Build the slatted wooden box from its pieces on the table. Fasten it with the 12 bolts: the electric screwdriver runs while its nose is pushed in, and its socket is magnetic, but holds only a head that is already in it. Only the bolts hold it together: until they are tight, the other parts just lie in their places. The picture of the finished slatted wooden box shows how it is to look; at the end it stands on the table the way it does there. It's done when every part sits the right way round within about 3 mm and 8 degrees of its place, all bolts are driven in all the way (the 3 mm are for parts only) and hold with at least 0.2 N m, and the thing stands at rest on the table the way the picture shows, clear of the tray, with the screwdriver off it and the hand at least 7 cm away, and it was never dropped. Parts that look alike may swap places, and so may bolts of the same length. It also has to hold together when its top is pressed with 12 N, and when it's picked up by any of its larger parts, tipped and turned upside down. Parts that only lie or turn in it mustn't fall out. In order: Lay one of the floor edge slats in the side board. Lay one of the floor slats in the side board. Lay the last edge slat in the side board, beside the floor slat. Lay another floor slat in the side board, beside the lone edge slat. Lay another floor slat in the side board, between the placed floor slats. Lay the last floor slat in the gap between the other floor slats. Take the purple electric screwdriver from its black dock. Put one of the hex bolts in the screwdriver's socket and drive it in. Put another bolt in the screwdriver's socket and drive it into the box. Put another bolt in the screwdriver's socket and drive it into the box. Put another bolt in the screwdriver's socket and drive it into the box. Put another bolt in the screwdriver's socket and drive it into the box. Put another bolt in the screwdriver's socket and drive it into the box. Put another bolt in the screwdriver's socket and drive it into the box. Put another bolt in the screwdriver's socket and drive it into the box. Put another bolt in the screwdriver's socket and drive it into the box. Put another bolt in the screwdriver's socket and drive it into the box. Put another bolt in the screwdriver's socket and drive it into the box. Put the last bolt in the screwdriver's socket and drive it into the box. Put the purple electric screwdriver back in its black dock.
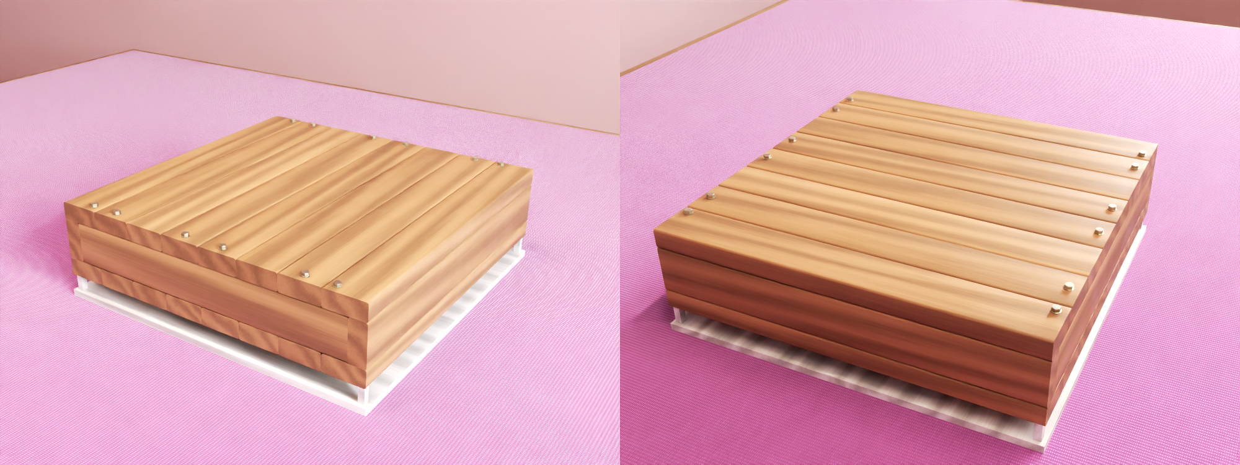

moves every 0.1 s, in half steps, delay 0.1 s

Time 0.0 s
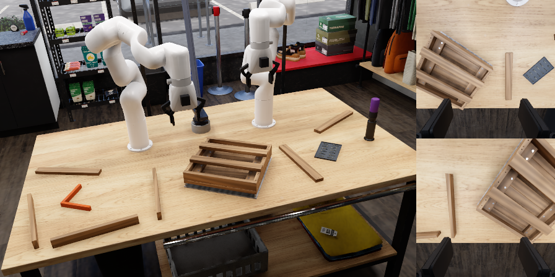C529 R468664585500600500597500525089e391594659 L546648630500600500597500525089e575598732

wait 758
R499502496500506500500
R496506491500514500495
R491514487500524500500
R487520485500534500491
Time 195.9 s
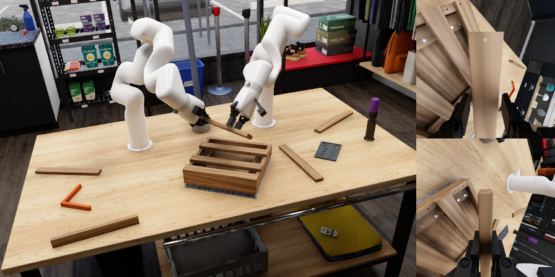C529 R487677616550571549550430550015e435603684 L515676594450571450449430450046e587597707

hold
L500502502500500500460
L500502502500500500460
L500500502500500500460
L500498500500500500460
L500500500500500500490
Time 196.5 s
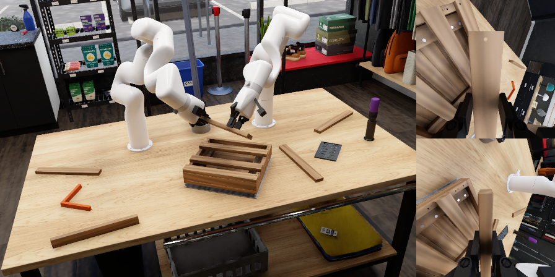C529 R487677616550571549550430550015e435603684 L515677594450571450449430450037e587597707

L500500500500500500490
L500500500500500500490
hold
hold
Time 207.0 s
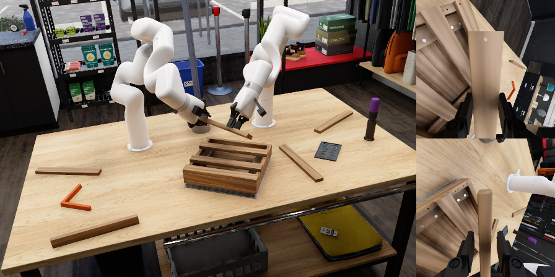C529 R487677616550571549550430550033e435603684 L515677594450571450449430450037e587597707

R472460472
R465448465
R454440452500500502500e480482464
R448448442497496505500 L502500500502500500500
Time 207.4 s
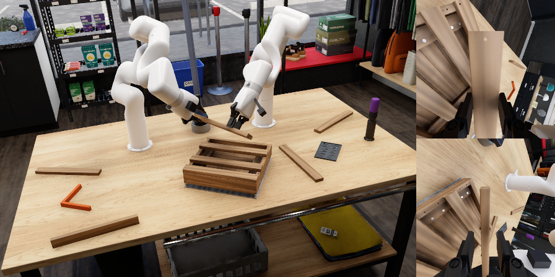C529 R481668610550571549550430550033e434602681 L515677594450571450449430450037e587597707

R444484426487492511500 L505504505507498498500
R450522420481486518500e476482440 L510512511514494495500
R450546418478484521500 L511522521523490489500
R448552417476482521500 L520530528531486485500
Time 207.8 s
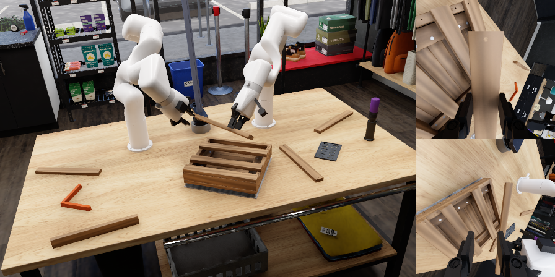C529 R470667594541580545553439560033e429598670 L517679596454575454449434444037e585596708

R445552421478480521500e471492441 L527536533538482480500
R443546420481480520500 L536542538543478478500
R442546420481480518500 L537544542544476474500
R443548422485478519500 L539546543542474471500
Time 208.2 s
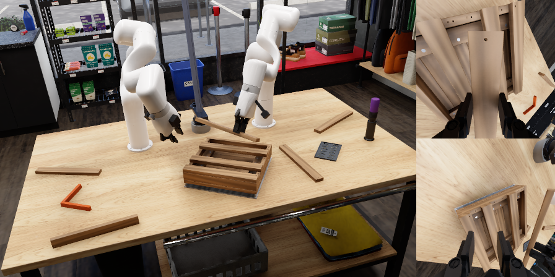C529 R458677578523590538551456574033e423596657 L523687603471591471451460423037e576594712

R438550425487476518500 L537544540540474471500
R431550427490476514500 L537544540538474470500
R431548429493476511500 L529540532529480476500
R431548429495474511500 L519540523521486482500
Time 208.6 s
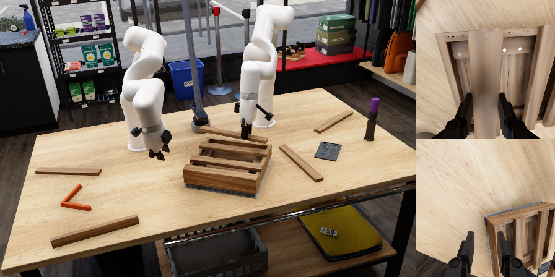C529 R444687562507594534541466585033e434603646 L530696612494600493462491408037e568593708

R427550428496474509500e530544437 L509538515513492489500
R426546432495474505500 L501528506
R429544435495474503500 L498516501
R430542433496472501500
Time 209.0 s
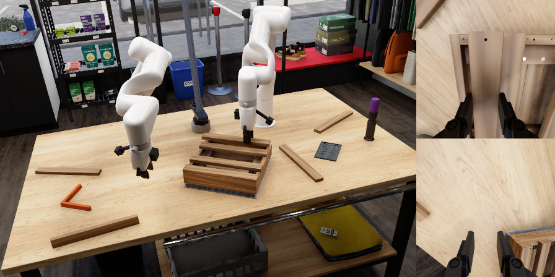C529 R429696548496595531526471592033e440611633 L532703614501600500466501406037e564593703

R430542433496472499500
R427540430497474497500
R426540432495474495500
R424538434494474492500
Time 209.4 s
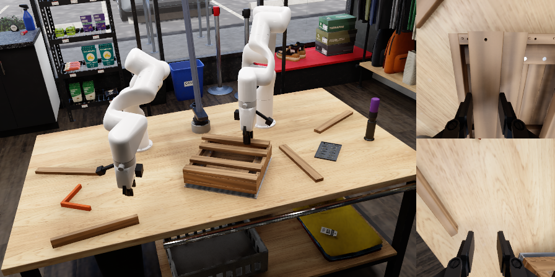C529 R414705534491595529507472596033e437619620 L532703614501600500466500406037e564593703

R414534429490474491500e465536448
R408528430488474491500
R411516435486476490500
R412506439484478490500
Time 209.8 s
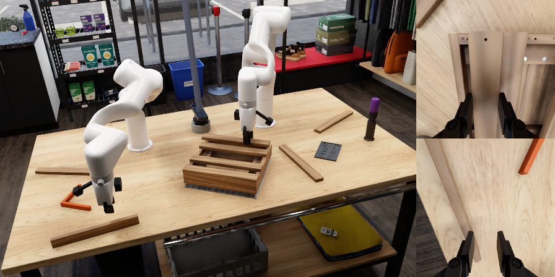C529 R397712520492597521487478597033e430627608 L532703614501600500466500406037e564593703

R409496443482480489500
R410490447480482489500
R411494451480484491500
R420504458481486493500
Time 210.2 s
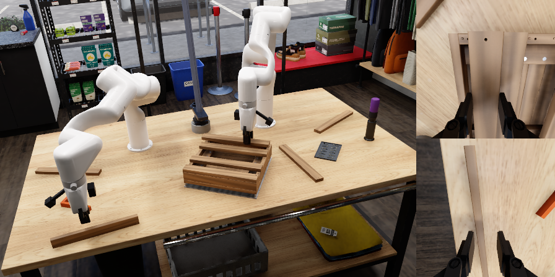C529 R377711508497600509472491596033e418630602 L532703614501600500466500406037e564593703

R444520468485490494500
R464532479489494495500
R488536491
R499528496e507512496
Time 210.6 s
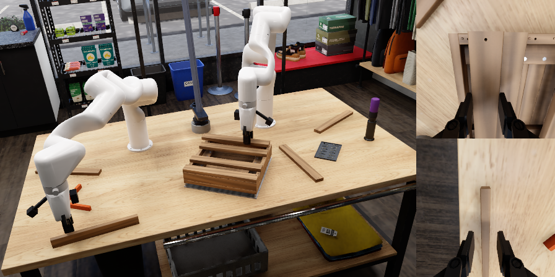C529 R367716502500600500465500594033e409634599 L532703614501600500466500406037e564593703

hold
R502508500
hold
R500498500
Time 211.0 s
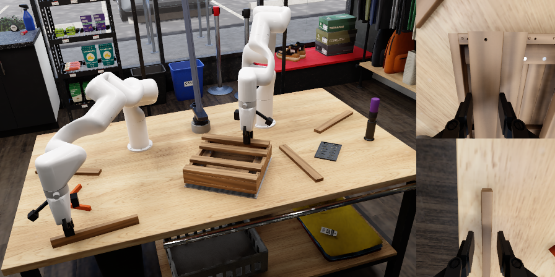C529 R367719502500600500466501594033e410636598 L532703614501600500466500406037e564593703

hold
hold
hold
hold
R500500500
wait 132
L500502498
L500506498
L503510497
L503510497
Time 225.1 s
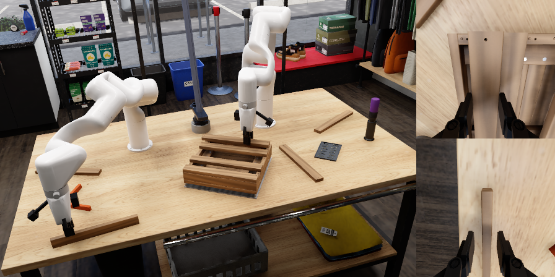C529 R367719502500600500466501594033e410635598 L532704614501600500466501406037e563593702

L500508498
L498506500
L498508501
L500510502
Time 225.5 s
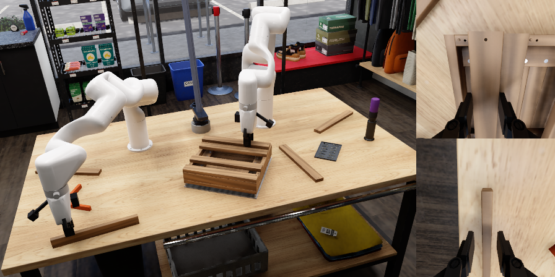C529 R367719502500600500466501594033e410635598 L532705613500600500466500406037e563593701

L500500500
hold
L500500500
hold
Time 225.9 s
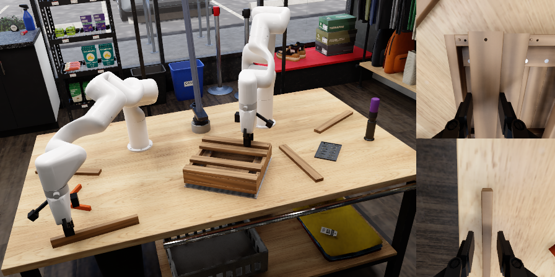C529 R367719502500600500466501594033e410635598 L532705614501600500466500406037e562593701

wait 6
L500500502
L501502502
L501506502
L500508502
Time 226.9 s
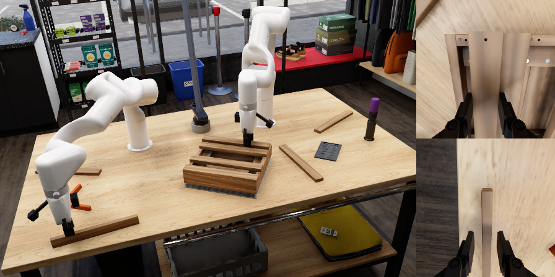C529 R367719502500600500466501594033e410635598 L532706614501600500466500406037e563593701

L498510501
L498508500
L500504500
L500502500
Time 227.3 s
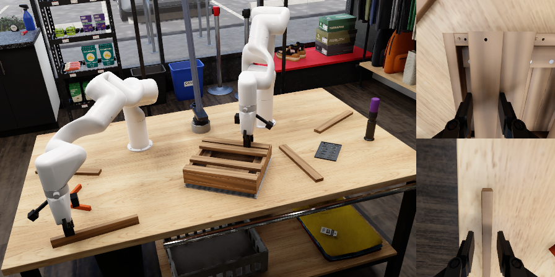C529 R367719502500600500466501594033e410635598 L532708614501600500466501406037e562593700

L500502500
L498504500
hold
L500504500
L500506500
L500500500
hold
